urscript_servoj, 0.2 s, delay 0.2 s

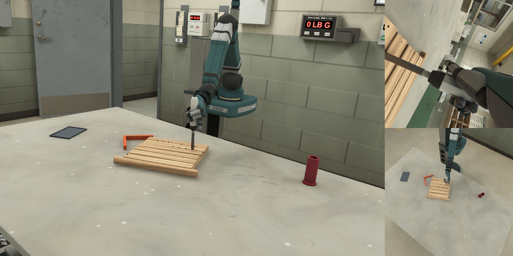R joints 73 28 119 -44 -72, 217 -618 154, -34 -87 -37, 91 -40 10, 0, tips 64 96 78, 21 32 68, 5 34 62. Torso joints 508. Base. Camera 977 -1580 501, -57 77 -29, 79 60 6
servoj([1.2793, 0.4950, 2.0777, -0.7705, -1.2592])
rq_move(255)
set_thumb([0.064, 0.096, 0.078])
set_index([0.021, 0.032, 0.068])
set_middle([0.005, 0.034, 0.062])
set_torso([0.508])
set_base([0.000, 0.000, 0.0000])

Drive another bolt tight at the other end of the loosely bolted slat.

servoj([1.2798, 0.4994, 2.0789, -0.7765, -1.2666])
set_thumb([0.064, 0.095, 0.079])
set_index([0.022, 0.034, 0.063])
set_middle([0.005, 0.038, 0.054])
